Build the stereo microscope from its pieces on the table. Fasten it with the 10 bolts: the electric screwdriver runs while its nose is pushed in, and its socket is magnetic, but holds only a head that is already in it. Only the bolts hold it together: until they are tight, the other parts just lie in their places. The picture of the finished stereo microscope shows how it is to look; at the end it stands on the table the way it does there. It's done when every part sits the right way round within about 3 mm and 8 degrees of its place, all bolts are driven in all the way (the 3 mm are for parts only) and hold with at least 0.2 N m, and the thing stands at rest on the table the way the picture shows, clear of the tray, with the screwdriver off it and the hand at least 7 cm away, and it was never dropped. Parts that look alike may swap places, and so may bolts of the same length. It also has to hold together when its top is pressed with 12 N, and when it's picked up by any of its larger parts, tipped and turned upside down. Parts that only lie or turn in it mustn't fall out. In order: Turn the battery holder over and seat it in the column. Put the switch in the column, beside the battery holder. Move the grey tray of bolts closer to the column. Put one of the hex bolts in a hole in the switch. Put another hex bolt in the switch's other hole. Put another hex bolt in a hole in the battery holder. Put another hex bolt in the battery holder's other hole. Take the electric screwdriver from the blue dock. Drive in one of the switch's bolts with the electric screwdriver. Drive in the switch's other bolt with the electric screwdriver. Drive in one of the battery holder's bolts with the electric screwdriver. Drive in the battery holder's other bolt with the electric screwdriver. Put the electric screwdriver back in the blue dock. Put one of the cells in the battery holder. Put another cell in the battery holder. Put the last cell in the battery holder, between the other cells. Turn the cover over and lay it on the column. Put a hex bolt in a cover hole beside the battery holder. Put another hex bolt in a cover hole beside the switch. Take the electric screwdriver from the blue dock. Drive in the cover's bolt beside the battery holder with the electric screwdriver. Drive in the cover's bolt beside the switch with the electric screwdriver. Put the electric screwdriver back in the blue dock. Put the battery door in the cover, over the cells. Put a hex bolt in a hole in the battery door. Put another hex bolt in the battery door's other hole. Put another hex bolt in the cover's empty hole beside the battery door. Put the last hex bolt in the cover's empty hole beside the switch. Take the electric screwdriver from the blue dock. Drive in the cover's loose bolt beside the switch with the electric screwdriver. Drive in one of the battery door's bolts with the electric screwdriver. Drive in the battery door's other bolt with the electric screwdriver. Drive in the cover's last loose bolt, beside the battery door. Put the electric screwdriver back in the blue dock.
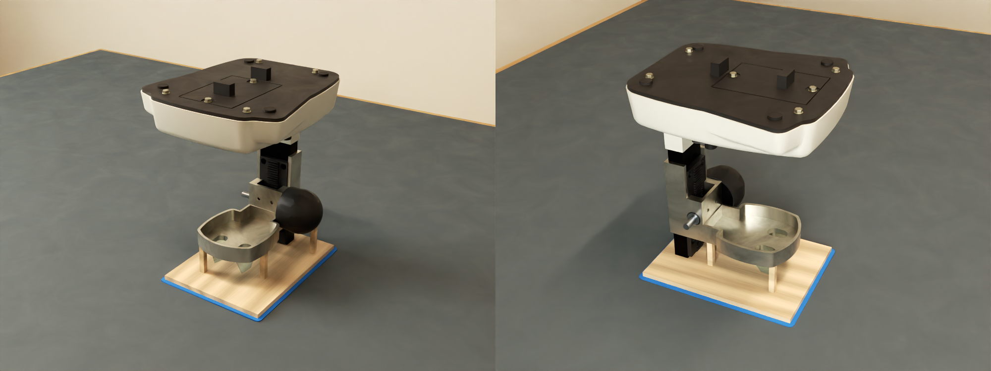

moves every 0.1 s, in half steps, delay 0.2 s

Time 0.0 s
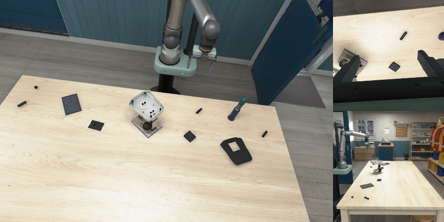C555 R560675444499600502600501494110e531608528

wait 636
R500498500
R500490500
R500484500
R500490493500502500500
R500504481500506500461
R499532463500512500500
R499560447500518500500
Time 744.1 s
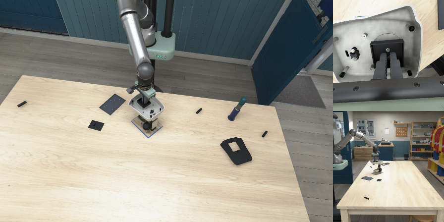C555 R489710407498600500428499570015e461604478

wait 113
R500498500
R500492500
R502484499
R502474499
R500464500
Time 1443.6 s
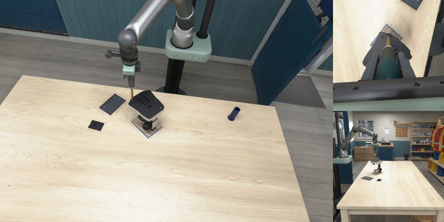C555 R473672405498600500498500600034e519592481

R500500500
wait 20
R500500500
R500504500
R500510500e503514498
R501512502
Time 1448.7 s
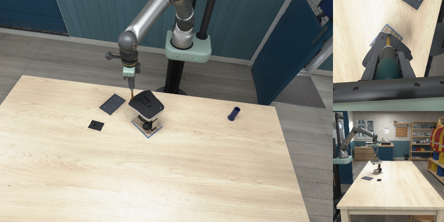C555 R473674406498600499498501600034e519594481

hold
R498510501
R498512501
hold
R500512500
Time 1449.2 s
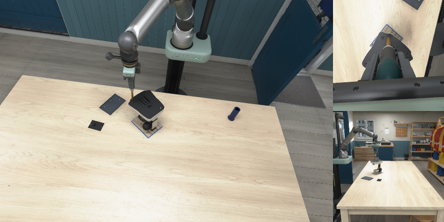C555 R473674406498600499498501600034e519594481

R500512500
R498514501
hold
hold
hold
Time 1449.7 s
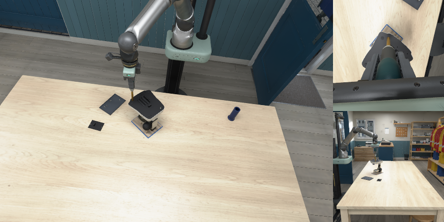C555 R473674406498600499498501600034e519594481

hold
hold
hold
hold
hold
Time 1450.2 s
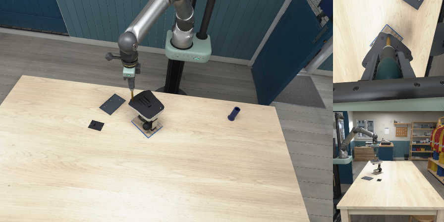C555 R473675406498600499498501600034e519594481

R500512500
hold
hold
R498512501
hold
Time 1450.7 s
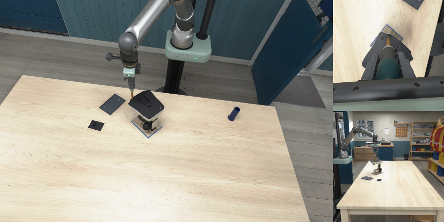C555 R473675405498600499498501600034e519594480

R498514501
hold
hold
R500514500
hold
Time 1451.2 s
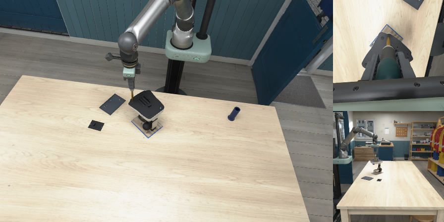C555 R473675406498600499498501600034e519594480

hold
R498516501
hold
R500514500
hold
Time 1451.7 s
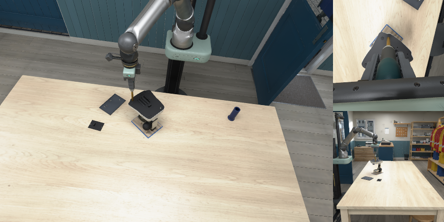C555 R473675406498600499498501600034e519594480

hold
hold
hold
hold
hold
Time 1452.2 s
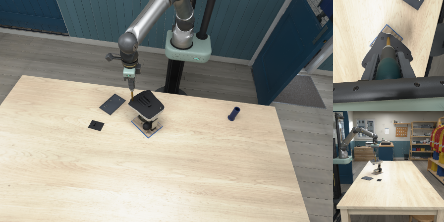C555 R473675405498600499497501600034e519594480

hold
hold
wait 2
Re444502527
hold
hold
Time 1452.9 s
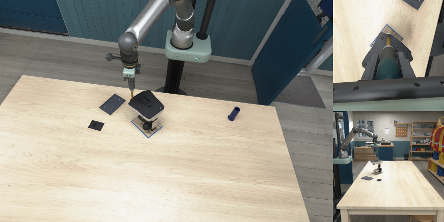C555 R473675405497600500498500600034e516594482

hold
hold
hold
hold
hold
hold
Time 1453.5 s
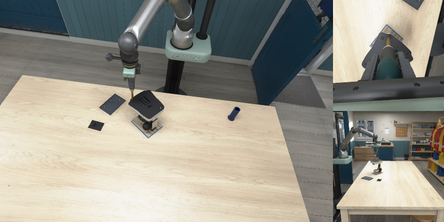C555 R473675405498600499498501600034e512594484

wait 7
R498512501
hold
R500508500
R500502500
R500494500
R498486501
R506476499
R519464496
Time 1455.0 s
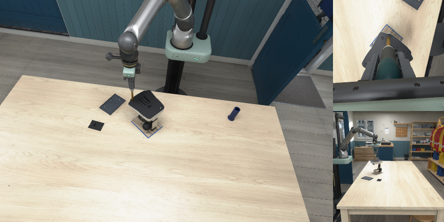C555 R473674405498600499498500600034e512594484

R541472490
R561486482
R576496478
R582498477
R583496479501500497500
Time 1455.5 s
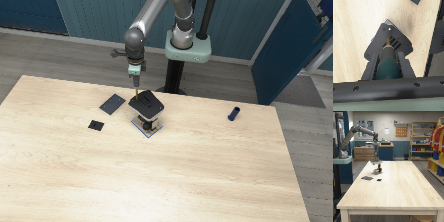C555 R481668403498600500498500600034e516592485

R584498480
R579502481
R573504482
R556506485
R534510491499500498500
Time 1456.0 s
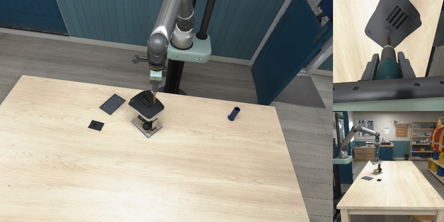C555 R504668397499600500498500600034e525591483

R514510496
hold
R500500500
hold
hold
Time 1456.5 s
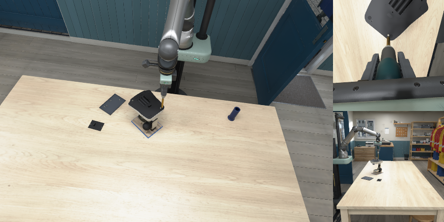C555 R512671395499600499498501600034e528591482

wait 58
R498500501
R496500500
R491502501
R491502501
R496502500
hold
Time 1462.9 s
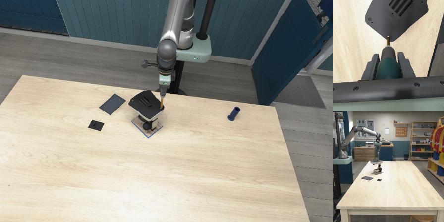C555 R511672395499600499498501600034e527591482

R500500500
hold
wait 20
R501502502
R501508502
R500510500e504512500
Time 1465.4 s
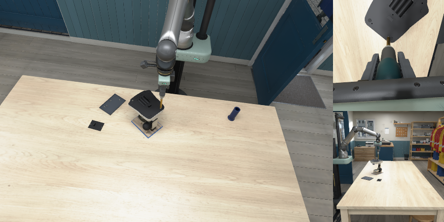C555 R511672395499600500498500600034e527591482

R500514500
hold
hold
hold
R500508500
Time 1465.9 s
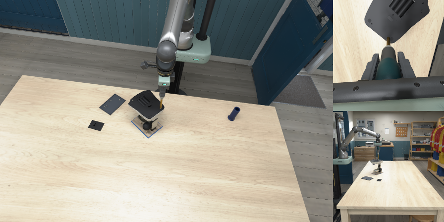C555 R510673395499600499498501600034e528593482

hold
hold
hold
hold
hold
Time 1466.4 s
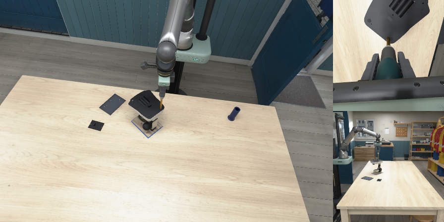C555 R510674395499600499498501600034e527593482

hold
hold
hold
hold
hold
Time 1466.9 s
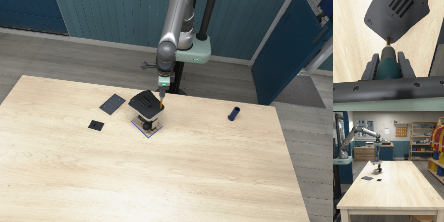C555 R510674395499600499498501600034e527593482

hold
hold
hold
hold
hold
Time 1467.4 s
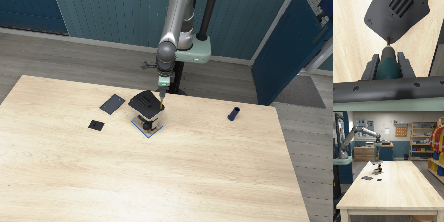C555 R510674395499600499498501600034e527593482

hold
hold
hold
R500508500
R500512500
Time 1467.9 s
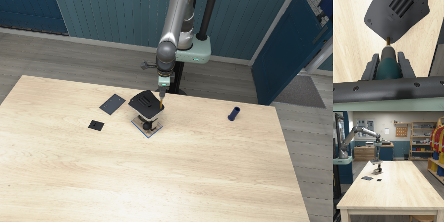C555 R510674395499600499498501600034e527593482

R500514500
R500512500
R500512500
R500514500
hold
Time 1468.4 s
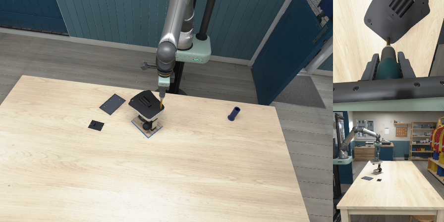C555 R510674395499600499498501600034e527593481

hold
R500514500
hold
hold
hold
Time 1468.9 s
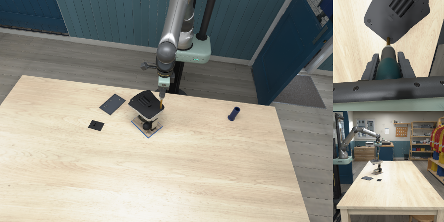C555 R510675395499600499498501600034e527593481

hold
hold
R500514500
hold
hold
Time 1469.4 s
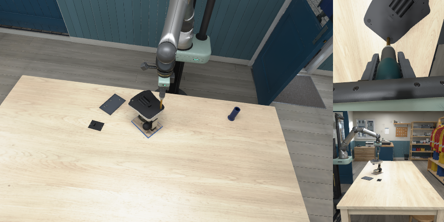C555 R510675395499600499498501600034e527593481

R500514500
hold
hold
R500514500
hold
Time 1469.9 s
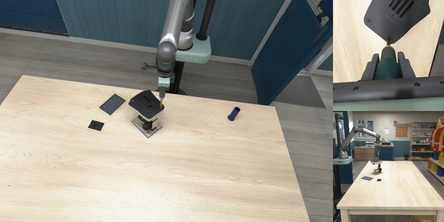C555 R510675395499600499498501600034e527593481

R500514500
hold
R500516500
hold
hold
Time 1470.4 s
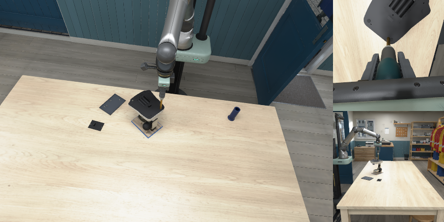C555 R510675395499600499498501600034e527593481

hold
hold
hold
hold
hold
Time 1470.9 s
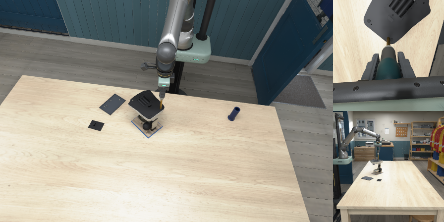C555 R510675395499600499498501600034e527593481

R500516500
hold
hold
hold
hold
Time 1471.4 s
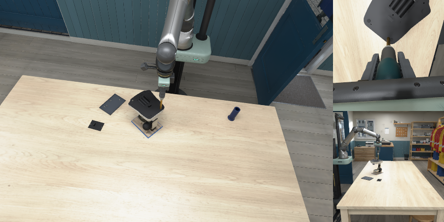C555 R510675395499600499498501600034e527593481

hold
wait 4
Re473512505
hold
hold
hold
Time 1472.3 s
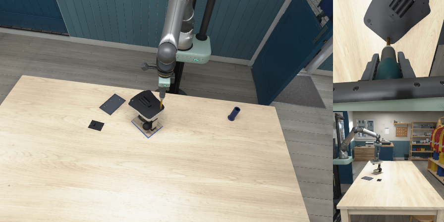C555 R511675395499600499498501600034e525594482

hold
hold
hold
hold
hold
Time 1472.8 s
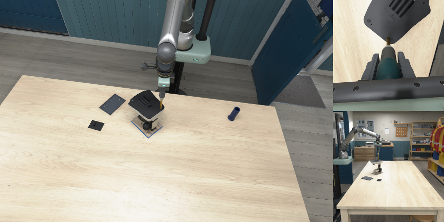C555 R510675395499600499498501600034e524594482

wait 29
R500514500
R500512500
R500508500
R500502500
R500492500
R500484500
R500480500
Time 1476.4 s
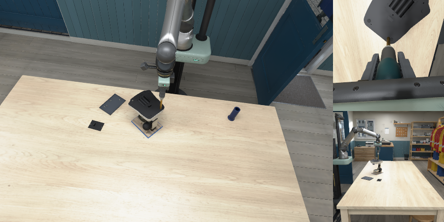C555 R510674395499600499498501600034e524594482

R501476502
R503484501
R504488500
R521478504500502500500
R540466509
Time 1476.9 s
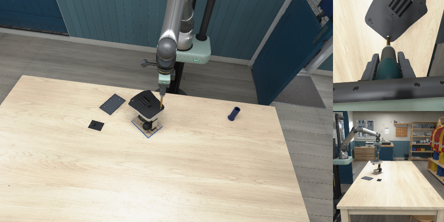C555 R511670395499600500498500600034e524593483

R564466513501504502500
R583472518500506500500
R596482520500506500500
R598488521500506500500
R599496518500504500500
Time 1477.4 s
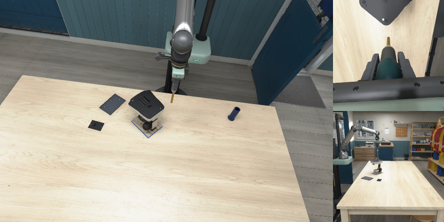C555 R530662399499600499503501600034e533588489

R600500520500504500500
R601504521500506500500
R598508521502506499500
R598510521502506499500
R601512521500506500500
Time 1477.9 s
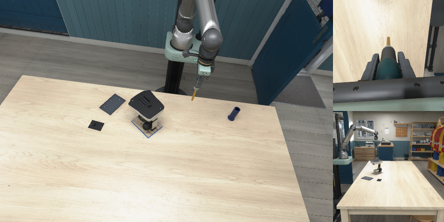C555 R555663404499600499507501600034e540585492

R604514522500504500500
R601516521500504500500
R598520521499506498500
R601520521499506498500
R598522521500506500500
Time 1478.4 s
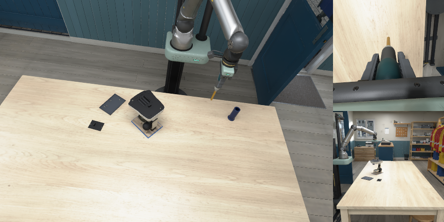C555 R583667410498600499512501599034e550585492

R597526519500506500500
R596528520500504500500
R595530523500504500500
R592536522500506500500
R588544520500506500500
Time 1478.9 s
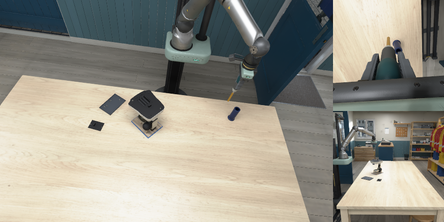C555 R610675416498600499518501598034e560588488

R576552515499504498500
R564556513499504498500
R540550509
R519542505500502500500
R505528501
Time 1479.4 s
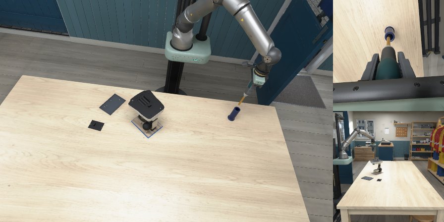C555 R631689421499600499522501597034e573596483

R502514499
R500504500
R498500501
hold
hold
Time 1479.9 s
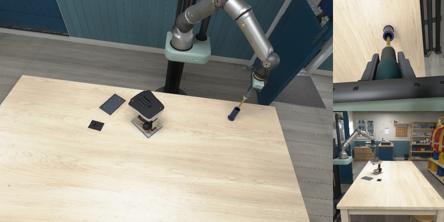C555 R632694421499600499523501597034e575599481

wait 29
R500502500
R500504500
R498518501
R498534501
R500548500
R501554502
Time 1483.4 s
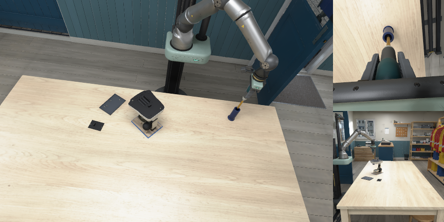C555 R632698421499600499523501597034e576599481

R501558502
R500556500
R500554500
R500550500
R500542500
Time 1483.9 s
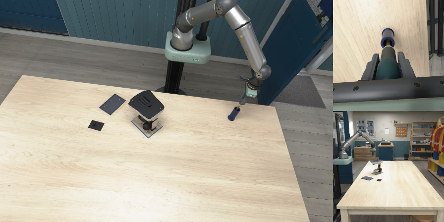C555 R632713421499600499523501597034e579605476

R499532498
R500520500
R500512500
R498506501
R498504501
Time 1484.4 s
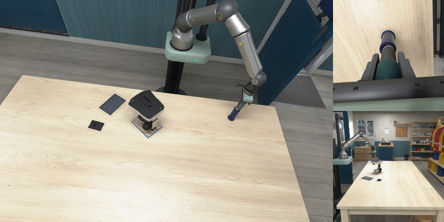C555 R632723420499600499523501597034e581610473

hold
hold
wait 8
R501502502502500499524
hold
hold
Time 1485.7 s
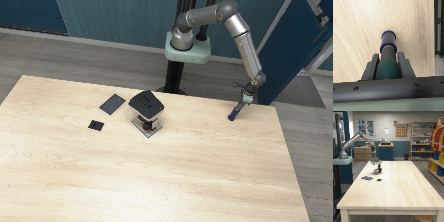C555 R632724420499600499523502597037e581610472

hold
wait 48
R498496501
R498486501
R500468500
R500444500
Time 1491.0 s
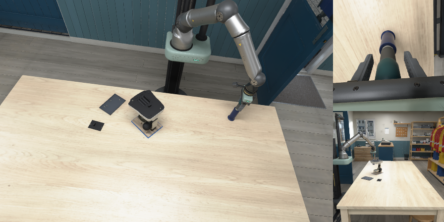C555 R632723421499600499523501597058e581610472

R499428498
R497422499
R500434500
R503456501
R500478500
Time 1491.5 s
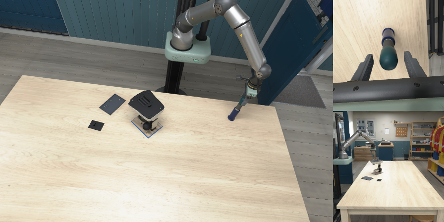C555 R632706420499600499523501597058e577602478

R497488499501502502500
R490486499501508502500
R476472498500518500500
R451462496500526500505
R426460493500534500500
